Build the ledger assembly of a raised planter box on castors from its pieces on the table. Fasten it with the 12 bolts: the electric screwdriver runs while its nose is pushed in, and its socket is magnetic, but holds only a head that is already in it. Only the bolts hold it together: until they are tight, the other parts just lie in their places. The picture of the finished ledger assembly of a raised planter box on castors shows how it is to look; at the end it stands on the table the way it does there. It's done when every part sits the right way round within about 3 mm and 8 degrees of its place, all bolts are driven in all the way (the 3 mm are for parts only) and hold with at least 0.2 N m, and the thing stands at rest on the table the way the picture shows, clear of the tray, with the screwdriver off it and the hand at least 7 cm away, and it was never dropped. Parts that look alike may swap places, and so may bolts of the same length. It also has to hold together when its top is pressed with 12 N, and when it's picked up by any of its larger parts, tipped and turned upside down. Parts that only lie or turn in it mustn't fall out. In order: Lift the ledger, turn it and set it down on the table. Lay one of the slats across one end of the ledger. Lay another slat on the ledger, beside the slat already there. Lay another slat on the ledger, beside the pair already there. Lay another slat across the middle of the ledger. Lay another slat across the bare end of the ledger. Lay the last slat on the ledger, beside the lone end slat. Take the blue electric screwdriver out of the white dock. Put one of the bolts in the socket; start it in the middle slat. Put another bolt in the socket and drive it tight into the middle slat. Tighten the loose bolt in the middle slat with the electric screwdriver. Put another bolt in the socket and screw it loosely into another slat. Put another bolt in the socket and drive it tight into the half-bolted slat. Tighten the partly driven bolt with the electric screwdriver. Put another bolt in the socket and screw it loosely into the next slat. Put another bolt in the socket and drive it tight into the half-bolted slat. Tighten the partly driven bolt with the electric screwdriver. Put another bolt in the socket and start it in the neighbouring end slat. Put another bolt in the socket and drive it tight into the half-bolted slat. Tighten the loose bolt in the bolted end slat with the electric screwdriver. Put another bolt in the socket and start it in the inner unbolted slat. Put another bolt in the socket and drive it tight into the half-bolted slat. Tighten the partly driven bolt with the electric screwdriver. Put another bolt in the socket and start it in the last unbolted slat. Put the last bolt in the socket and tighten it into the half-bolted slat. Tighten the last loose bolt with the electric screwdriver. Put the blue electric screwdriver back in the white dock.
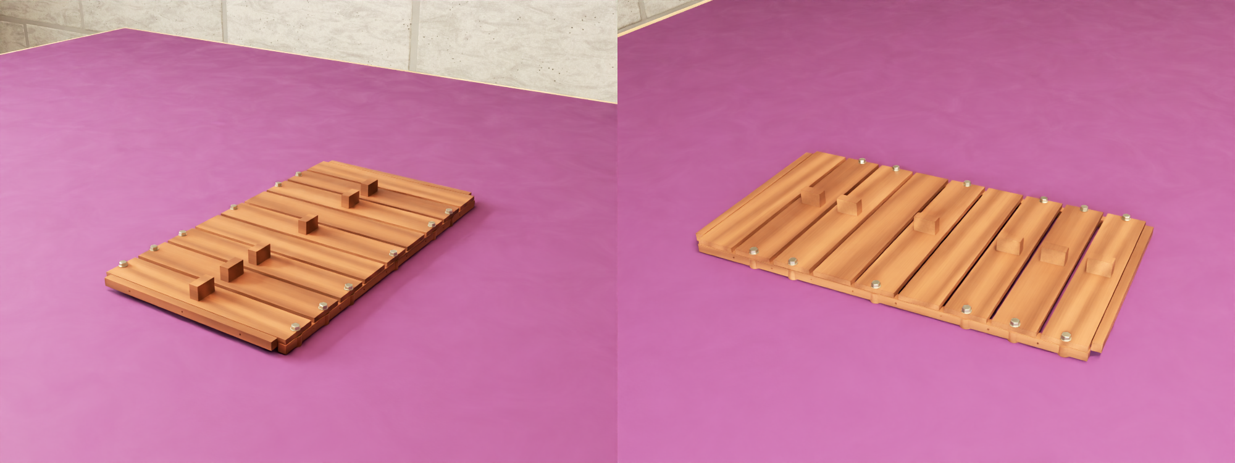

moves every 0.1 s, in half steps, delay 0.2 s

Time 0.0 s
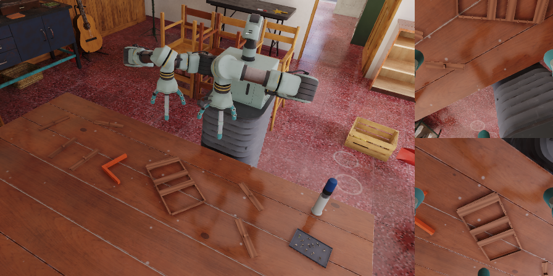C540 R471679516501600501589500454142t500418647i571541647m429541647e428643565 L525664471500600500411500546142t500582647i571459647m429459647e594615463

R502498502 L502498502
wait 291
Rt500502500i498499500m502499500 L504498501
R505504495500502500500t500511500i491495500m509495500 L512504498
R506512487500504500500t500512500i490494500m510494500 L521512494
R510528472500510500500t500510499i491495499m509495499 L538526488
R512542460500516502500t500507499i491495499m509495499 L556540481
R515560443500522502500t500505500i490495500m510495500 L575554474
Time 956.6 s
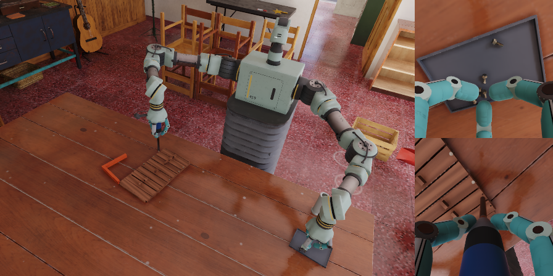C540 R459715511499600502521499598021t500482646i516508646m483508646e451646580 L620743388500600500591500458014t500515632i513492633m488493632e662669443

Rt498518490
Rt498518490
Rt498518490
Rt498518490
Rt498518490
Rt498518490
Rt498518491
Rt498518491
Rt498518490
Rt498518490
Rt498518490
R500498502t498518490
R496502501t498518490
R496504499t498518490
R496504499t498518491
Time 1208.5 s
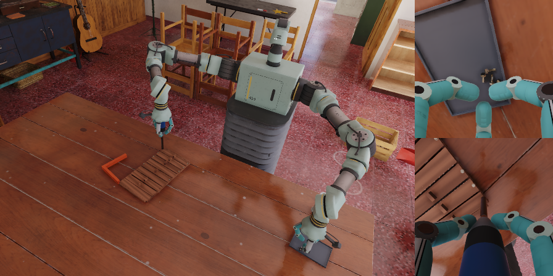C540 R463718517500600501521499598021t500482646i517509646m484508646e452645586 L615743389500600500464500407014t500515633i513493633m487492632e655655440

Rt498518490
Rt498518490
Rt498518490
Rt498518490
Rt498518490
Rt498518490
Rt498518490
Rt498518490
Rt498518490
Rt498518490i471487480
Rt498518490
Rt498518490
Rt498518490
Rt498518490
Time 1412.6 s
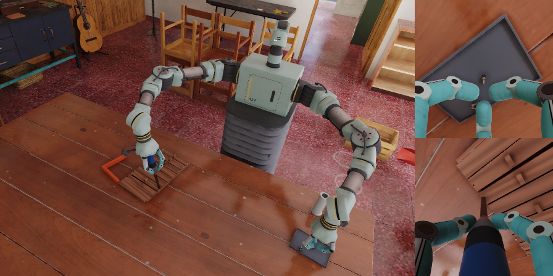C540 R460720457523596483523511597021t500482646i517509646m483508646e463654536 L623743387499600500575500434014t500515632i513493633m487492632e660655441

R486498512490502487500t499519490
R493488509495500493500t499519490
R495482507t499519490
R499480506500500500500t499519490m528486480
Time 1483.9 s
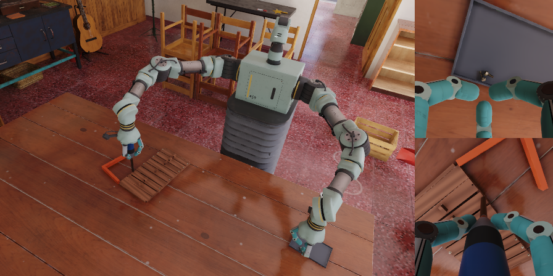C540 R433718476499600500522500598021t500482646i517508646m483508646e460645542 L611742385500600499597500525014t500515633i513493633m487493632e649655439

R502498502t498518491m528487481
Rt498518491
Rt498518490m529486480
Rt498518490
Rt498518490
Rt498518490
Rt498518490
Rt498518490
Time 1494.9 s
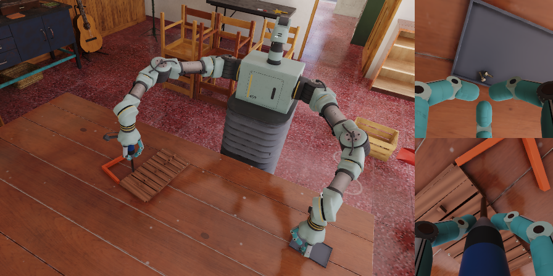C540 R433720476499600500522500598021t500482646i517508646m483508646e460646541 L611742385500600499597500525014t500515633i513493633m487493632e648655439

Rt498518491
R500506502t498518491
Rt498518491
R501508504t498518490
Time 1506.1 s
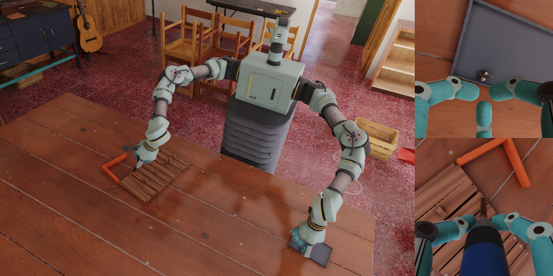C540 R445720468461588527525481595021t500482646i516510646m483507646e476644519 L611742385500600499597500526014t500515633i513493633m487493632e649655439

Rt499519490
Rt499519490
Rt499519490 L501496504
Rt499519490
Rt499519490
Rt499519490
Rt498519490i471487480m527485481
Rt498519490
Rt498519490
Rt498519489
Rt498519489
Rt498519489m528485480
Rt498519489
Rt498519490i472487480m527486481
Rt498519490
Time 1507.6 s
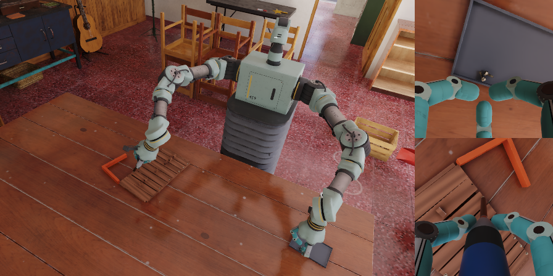C540 R445720468461588527525481595021t500482646i516509646m483508646e476644519 L611742385500600499597500526014t500515633i513493633m487493632e649655439

Rt498519490m528486481
Rt498519490m528485480
Rt498519489
Rt498519489
Rt498519490
Rt498519490
Rt498519490m528486481
Rt498519490
Rt498519489i472487480m528486480
Rt498519489
Rt498519489
Rt498519489
Rt498519489
Rt498519489
Rt498519490i472486480
Rt498519490
Rt498519490
Rt498519490
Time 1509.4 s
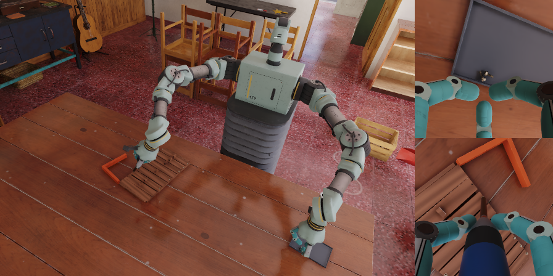C540 R445720468461588527525481595021t500482646i516509646m483508646e476644519 L611742385500600499597500525014t500515633i513493633m487493632e649655439

Rt498519490
Rt498519490m529486480
Rt498519490
Rt498519490
Rt498519490
Rt498519490
Rt498519490
Rt498519490
Rt498519490
Rt498519490
Rt498519490
Rt498519490
Rt498519490
Rt498519490
Rt498519490
Rt498519490
Rt498519490
Rt498519490
R503490504t498519490
R503482504t498519490
R506472501498500498500t498519490
R510464496495502495500t498519490
R522460486490500487500t498519490i472486481
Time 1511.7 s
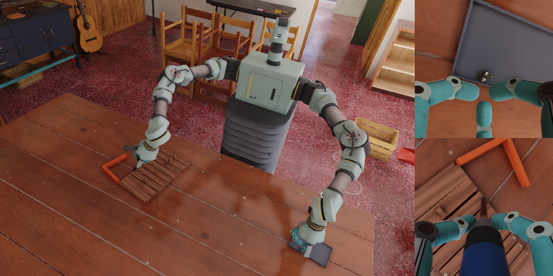C540 R445720468461588527525481595021t500482646i517509646m483508646e476643519 L611742385500600499597500525014t500515633i513493633m487493632e649655439

R535462478487500480500t498519490
R548470470481500473500t498519490
R559480462477500469500t498519490
R562488459474500466500t498519490
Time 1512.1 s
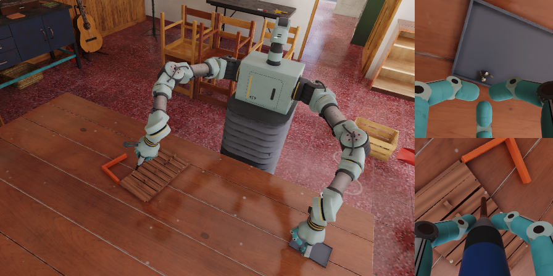C540 R448714466466591523524484596021t500482646i517509646m483508646e475640521 L611742385500600499597500525014t500515633i513493633m487493632e649655439

R564492457474500466500t498519490
R557498462476500467500t498519490
R549504468481500473500t498519490
R535514480487500480500t498519490
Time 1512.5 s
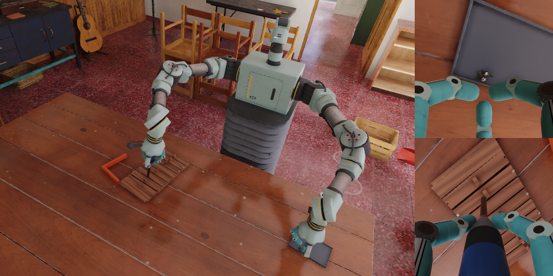C540 R459712458484598510521493597021t500482646i517509646m483508646e474640522 L611742385500600499597500526014t500515633i513493633m487493632e649655439

R522518486490500487500t498519490
R512520496t498519489m529485479
R506514499t498519489
R505508503t498519490
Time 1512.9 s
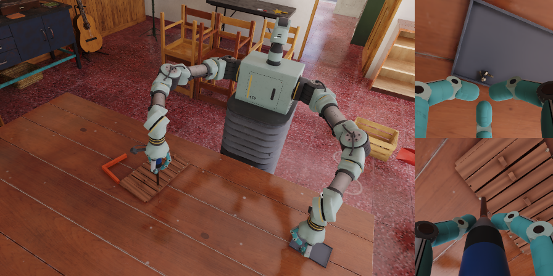C540 R466715453498600501521499598021t500482646i517509646m483508646e472644523 L611742385500600499597500525014t500515633i513493633m487493632e649655439

Rt498519490
Rt498519490
Rt498519490
Rt498519490
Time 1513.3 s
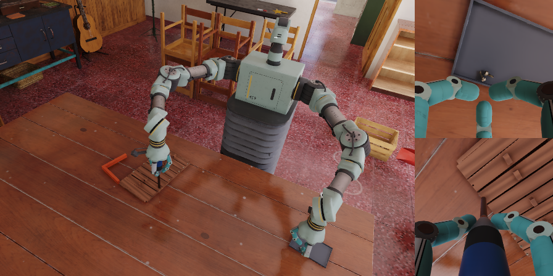C540 R467717452499600500521500598021t500482646i517509646m483508646e472646523 L611742385500600499597500525014t500515633i513493633m487493632e649655439

Rt498519490
Rt498519490
Rt498519490
Rt498519490
Rt498519490
Rt498519490
Rt498519490
Rt498519490
Rt498519490
Rt498519490
Rt498519490
Rt498519490
Rt498519490
Rt498519490
Rt498519490
Rt498519490i472487481
Rt498519490
Rt498519490
Rt498519490
Rt498519490
Rt498519490
Rt498519490
Rt498519490
Rt498519490
Rt498519490
Rt498519490
Rt498519490
Rt498519490
Rt498519490
Rt498519490
Rt498519490
Rt498519490
Rt498519490
Rt498519490
Rt498519490
Rt498519490
Rt498519490
Rt498519490
Rt498519490
Rt498519490
Rt498519490
Rt498519490
Rt498519490
Rt498519490
Rt498519490
Rt498519490
Rt498519490
Rt498519490
Rt498519490
Rt498519490
Rt498519490
Rt498519490
Rt498519490
Rt498519490
Rt498519490
Rt498519490
Rt498519490
Rt498519490
Rt498519490
Rt498519490
Rt498519490
Rt498519490
Rt498519490
Rt498519490
Rt498519490
Rt498519490
Rt498519490
Rt498519489
Rt498519489
Rt498519489
Rt498519490
Rt498519490
Rt498519490
Rt498519490
Rt498519490
Rt498519489
Rt498519489
Rt498519490
Rt498519490
Rt498519490
Rt498519489
Rt498519489
Rt498519490
Rt498519490
Rt498519490
R500496502t498519489
R500498502t498519489m529486479
R502500502t498519490
R503502504t498519490
R503504504t498519490
R501506504t498519490
R501506504t498519490m528486480
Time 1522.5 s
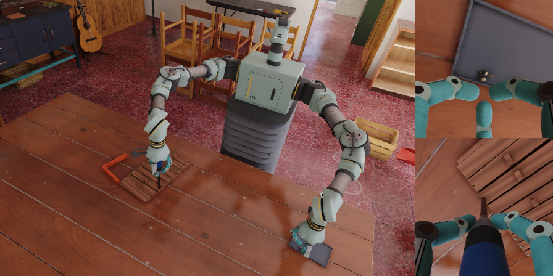C540 R467718452499600500521500598021t500482646i517509646m483508646e472647523 L611742385500600499597500525014t500515633i513493633m487493632e649655439

R501508504t498519490
Rt498519490
Rt498519490i472486481m529485479
Rt498519490
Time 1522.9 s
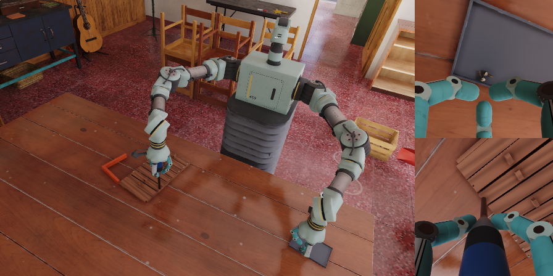C540 R467719452499600500521500598021t500482646i517509646m483508646e472647523 L611742385500600499597500525014t500515633i513493633m487493632e649655439

Rt498519490m528486480
Rt498519490
Rt498519490
R501504504t498519490m529485479
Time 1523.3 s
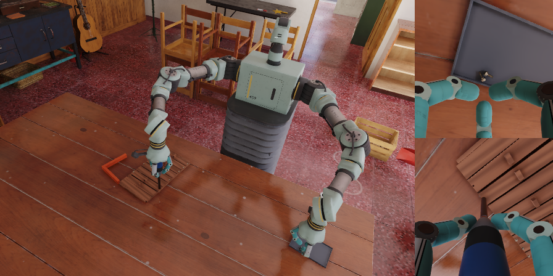C540 R467719452499600500521500598021t500482646i517509646m483508646e472647522 L611742385500600499597500525014t500515633i513493633m487493632e649655439

Rt498519490
R501506504t498519490m528486480
R501506504t498519490
R501508504t498519490
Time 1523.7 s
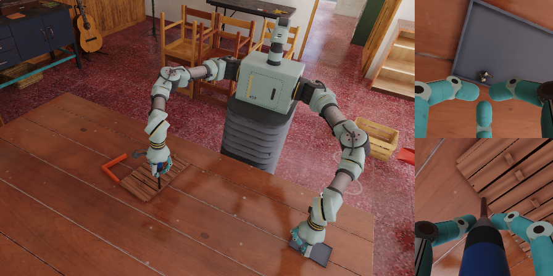C540 R467719452499600500521500598021t500482646i517509646m483508646e472647522 L611742385500600499597500525014t500515633i513493633m487493632e649655439

Rt498519490m529485479
Rt498519490
Rt498519490
R501506504t498519490m528486480
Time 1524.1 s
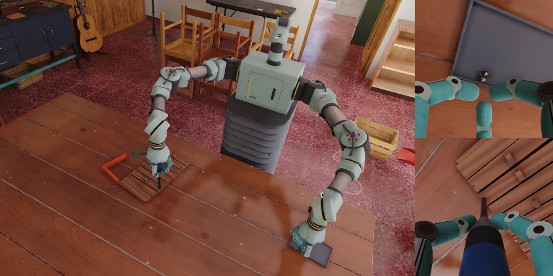C540 R467720452499600500521500598021t500482646i517509646m483508646e472648522 L611742385500600499597500525014t500515633i513493633m487493632e649655439

Rt498519490
R501506504t498519490
Rt498519490m529485479
R501506504t498519490
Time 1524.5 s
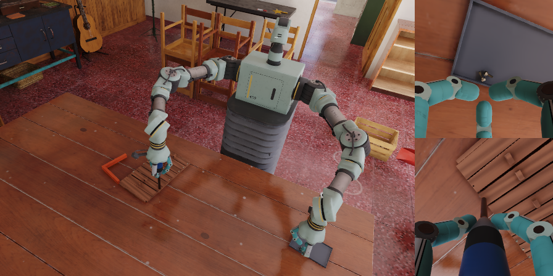C540 R467720452499600500521500598021t500482646i517509646m483508646e472648522 L611742385500600499597500525014t500515633i513493633m487493632e649655439

R501508504t498519490m528485480
Rt498519490
Rt498519490
Rt498519490m529485479
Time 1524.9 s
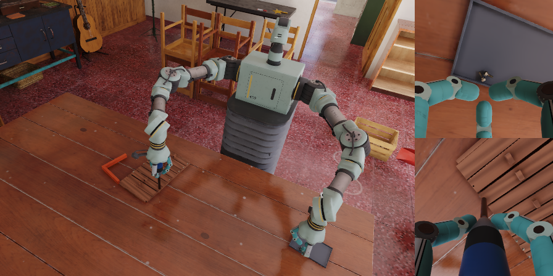C540 R467720452499600500521500598021t500482646i517509646m483508646e472648522 L611742385500600499597500525014t500515633i513493633m487493632e649655439

Rt498519490
Rt498519490m528485480
R501506504t498519490
Rt498519490
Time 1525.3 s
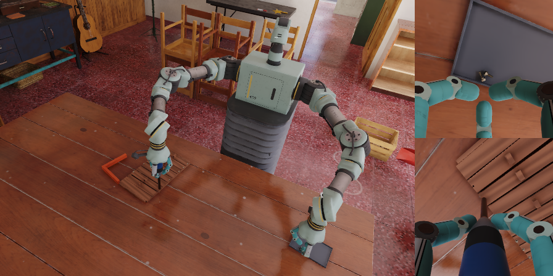C540 R467720452499600500521500598021t500482646i517509646m483508646e472648522 L611742385500600499597500525014t500515633i513493633m487493632e649655439

Rt498519490m529485479
Rt498519490i470490481m528481478
Rt498519490m527482479
Rt498519489m526483480
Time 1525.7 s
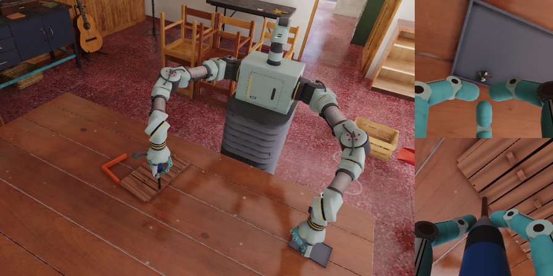C540 R467720452499600500520500598021t500482646i518507646m485510646e472648522 L611742385500600499597500526014t500515633i513493633m487493632e649655439

R499502504t498519490m525483481
R499498504t498519490m526483480
R499496504t498519490
R501496504t498519490i470489481
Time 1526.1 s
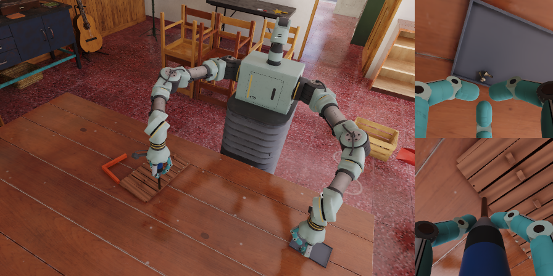C540 R467720452499600500521500598021t500482646i518508646m485509646e472648522 L611742385500600499597500525014t500515633i513493633m487493632e649655439

Rt498519489m525482480
Rt498519489i470490481
Rt499519490m526482480
Rt499519490
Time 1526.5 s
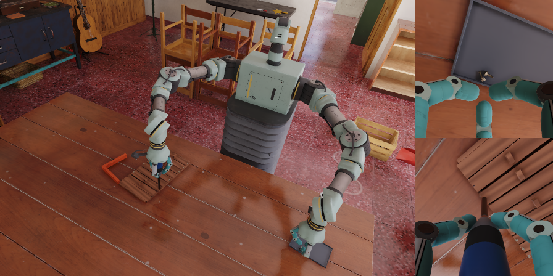C540 R467719452499600500521500598021t500482646i518508646m484509646e472648522 L611742385500600499597500525014t500515633i513493633m487493632e649655439

Rt499519489m525482480
Rt499519489
Rt499519489
Rt499519490
Rt499519490i470490481
Rt499519490
Rt499519490
Rt499519490
Rt499519490
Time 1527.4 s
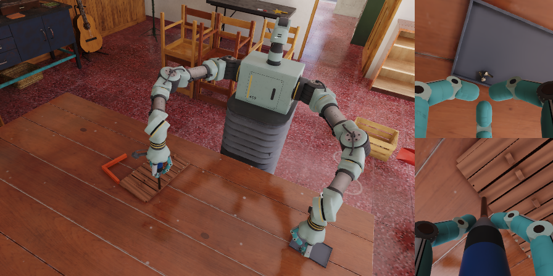C540 R467719452499600500521500598021t500482646i517508646m484509646e472648522 L611742385500600499597500526014t500515633i513493633m487493632e649655439

Rt499519490i470491481
Rt499519490m525482480
Rt499519490
Rt499519490
Rt499519490
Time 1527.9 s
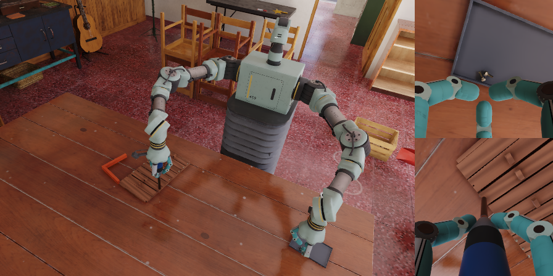C540 R467719452499600500521500598021t500482646i517508646m484509646e472648522 L611742385500600499597500525014t500515633i513493633m487493632e649655439

Rt499519490
Rt499519490
Rt499519490
Rt499519490i470491481m525481480
Rt499519490
Rt499519490
Rt499519490
Rt499519490m525482481
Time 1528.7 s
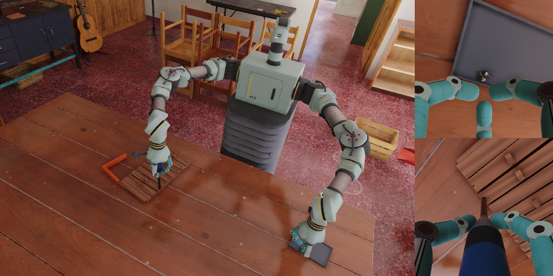C540 R467719452499600500521500598021t500482646i517509646m484508646e472647522 L611742385500600499597500525014t500515633i513493633m487493632e649655439

Rt499519490
Rt499519490
Rt499519490
Rt499519490
Rt499519490
Rt499519490
Rt499519490
Rt499519490
Rt499519490
Rt499519490i470491481
Rt499519490
Rt499519490
Rt499519490
Rt499519490
Rt499519490
Rt499519490
Rt499519490
Rt499519490
Rt499519490
Rt499519490
Rt499519490
Rt499519490
Rt499519490
Rt499519490
Rt499519490
Rt499519490
Rt499519490
Rt499519490
Rt499519490
Rt499519490
Rt499519490
Rt499519490
Rt499519490
Rt499519490
Rt499519490m525481481
Rt499519490i469491481
Rt499519489m525481480
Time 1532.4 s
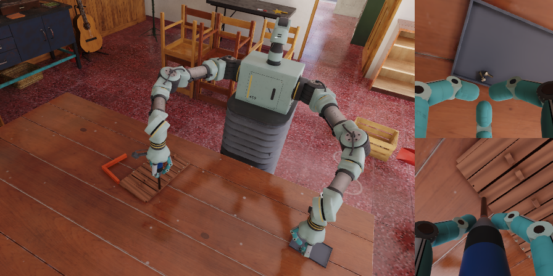C540 R467719452498600500521500598021t500482646i517509646m484508646e472647522 L611742385500600499597500525014t500515633i513493633m487493632e649655439

Rt499519490
Rt499519490
Rt499519490m525482481
Rt499519490
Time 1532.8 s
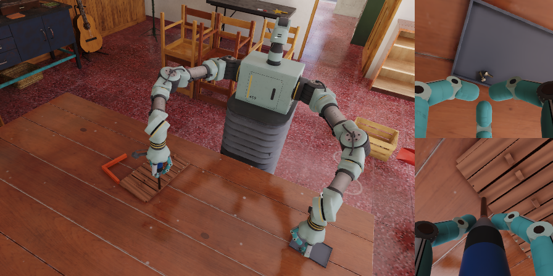C540 R467719452498600500521500598021t500482646i517509646m483508646e472647522 L611742385500600499597500525014t500515633i513493633m487493632e649655439

Rt499519490
Rt499519489i470490480m525482480
Rt499519489
Rt499519490m526482480
Rt499519490
R499498504500500498500t499519490
R495498507497500494500t499519490
R490498512492500489500t499519490
R483500517487502484500t499519490
R475502522484502476500t499519490
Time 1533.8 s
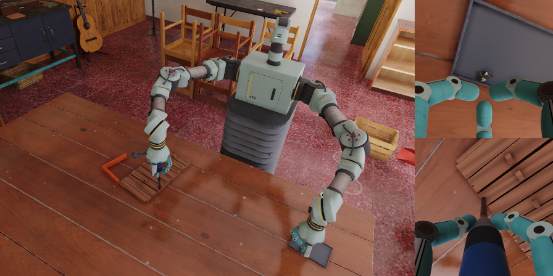C540 R467719452500600500521501598021t500482646i517509646m483508646e472648523 L611742385500600499597500525014t500515633i513493633m487493632e649655439

R470504525479500471500t499519489
R466506528476500467500t499519490i470489481
R464510528474500466500t499519490
R466510528476500467500t499519490
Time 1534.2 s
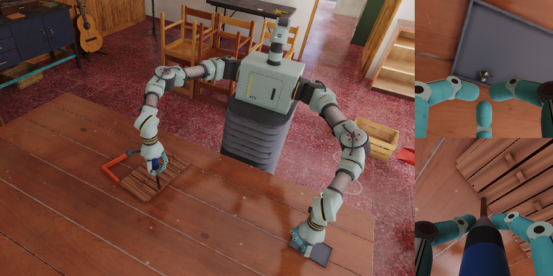C540 R463720455513599490522507597021t500482646i516509646m483508646e467650530 L611742385500600499597500525014t500515633i513493633m487493632e649655439

R470512525479500471500t499519489m526483480
R475508520482500477500t499519490m525483481
R482502515487500484500t499519490m526484481
R489494510492500489500t499519490m527483480
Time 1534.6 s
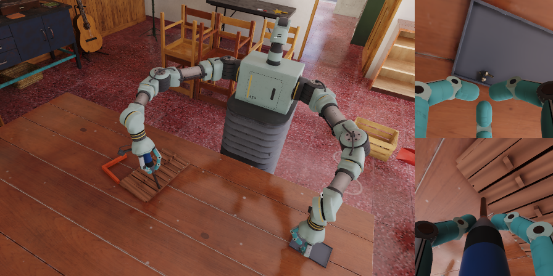C540 R458721459531592477524516596021t500482646i516509646m483507646e461657539 L611742385500600499597500526014t500515633i513493633m487493632e649655439

R495486507t499519490m527484480
R499480506t499519490m528484480
R499480506t499519490i472488481
R501484506t499519490
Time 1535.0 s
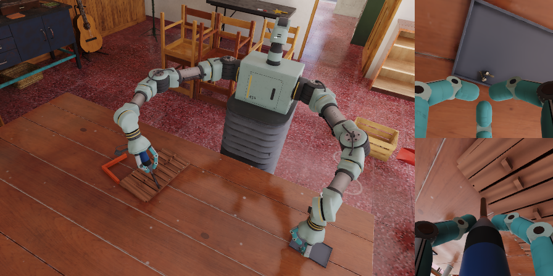C540 R455722460537589473525519595021t500482646i516510646m482507646e459660542 L611742385500600499597500525014t500515633i513493633m487493632e649655439

Rt499519490i472487481
R503492504t499519490
Rt499519490
Rt499519489m528484479
Rt499519489
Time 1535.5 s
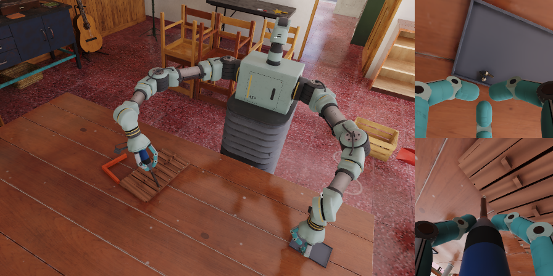C540 R455720461537589473525519595021t500482646i516509646m483507646e459659543 L611742385500600499597500526014t500515633i513493633m487493632e649655439

Rt499519489
Rt499519490m528485480
Rt499519490
Rt499519490
Rt499519490
Rt499519490i472486481
Rt499519489i472486480
Rt499519489m529485479
Rt498519490
Rt498519490
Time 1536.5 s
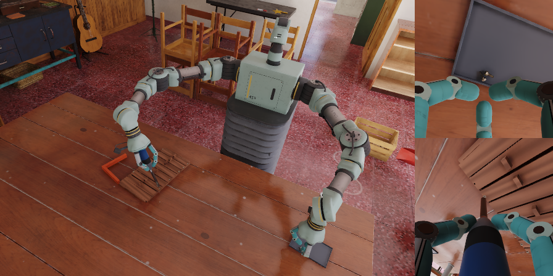C540 R455720461537589473525519595021t500482646i516509646m483508646e459659543 L611742385500600499597500525014t500515633i513493633m487493632e649655439

Rt498519489
Rt498519489
Rt498519489
Rt498519489
Rt498519490
Rt498519490
Rt498519490
Rt498519489
Rt498519489
Rt498519490i472486480
Rt498519490
Rt498519490
Rt498519490
Rt498519490
Rt498519490
Rt498519490
Rt498519490
Rt498519490m529486479
Rt498519490
Rt498519489i472485480
Rt498519489
Rt498519489
Rt498519490
Rt498519490
Rt498519490
Rt498519490
Rt498519490
Rt498519489
Rt498519489
Rt498519490
Rt498519490
Rt498519490
Rt498519490
Rt498519490
Rt498519490m529486479
Rt498519489
Rt498519489
Rt498519490
Rt498519490
